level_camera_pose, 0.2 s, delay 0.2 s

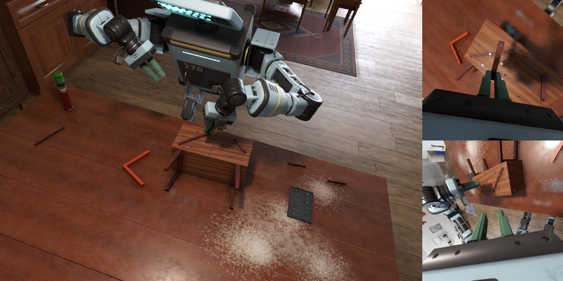R -132 648 922, 67 71 -21, -68 70 21, 24. L 64 781 795, -33 94 9, 93 32 17, 9. Base. Camera 1019, 7 73 69, 100 -9 0
R467662480567571479432570521024 L516695449467594509593532517009 B500500500

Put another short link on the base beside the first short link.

R466661481567571479432570521024 L535703438492600502591507542000
